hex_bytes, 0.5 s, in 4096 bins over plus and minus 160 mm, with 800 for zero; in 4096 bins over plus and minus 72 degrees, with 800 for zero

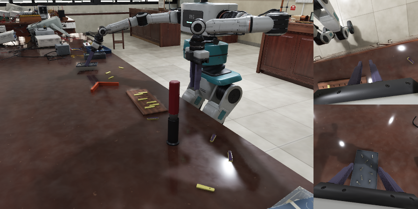R -514 444 1777, -49 87 -6, -12 0 99, 96. L 173 370 1048, 0 100 0, 37 0 -93, 27. Base. Camera 489, 0 40 91, 100 0 0

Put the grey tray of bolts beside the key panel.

6084D06B689A8016F454C800800800800800800CAB800800800
